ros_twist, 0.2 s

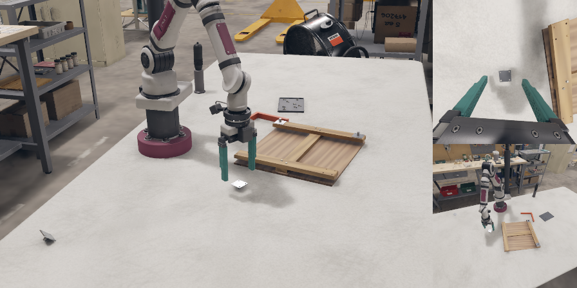R 298 -199 814, -1 3 -100, 58 81 2, 79. Camera 624 -1317 1419, -30 86 -41, 95 31 -4

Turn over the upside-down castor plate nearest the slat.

twist: {linear: {x: -0.004, y: -0.002, z: -0.005}, angular: {x: 0.42, y: 0.11, z: -0.55}}
gripper: {position: 0.070}
